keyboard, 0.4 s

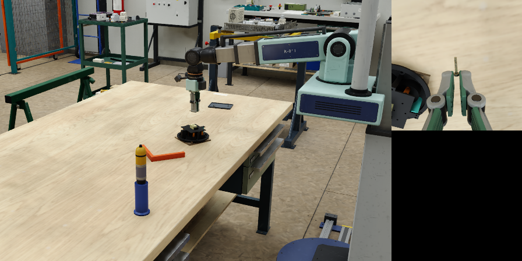R 10 637 2065, 1 100 0, 56 -1 83, 6. Base. Camera 1488, 1 34 94, 100 -2 0

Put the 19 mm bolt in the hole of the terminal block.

> d1 r31 s22 k6 e21 l5 x6
